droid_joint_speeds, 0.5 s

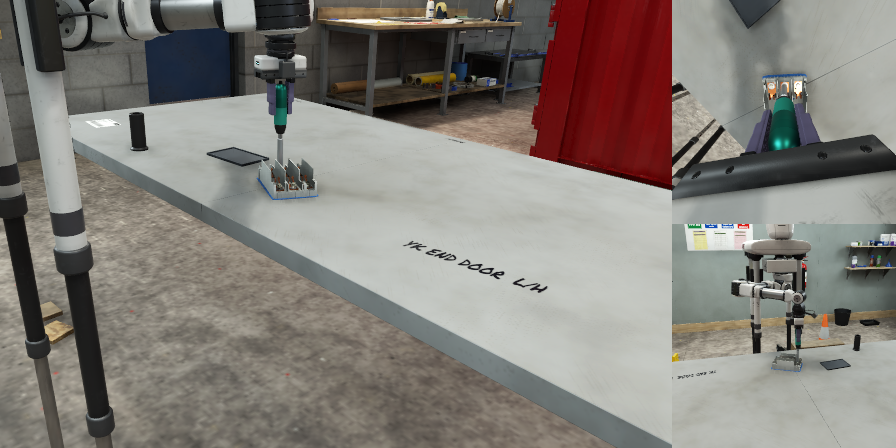R joints 61 96 -91 117 -85 86 -19, 674 -14 932, 0 0 -100, 97 -25 0, 30. Torso joints 657. Base. Camera -193 -1081 1210, 65 65 -38, 72 -70 4

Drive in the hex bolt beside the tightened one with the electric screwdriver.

[-0.01, -0.03, -0.05, 0.00, -0.04, -0.03, 0.00, 1.00, 0.000, 0.000, 0.000, 0.000]
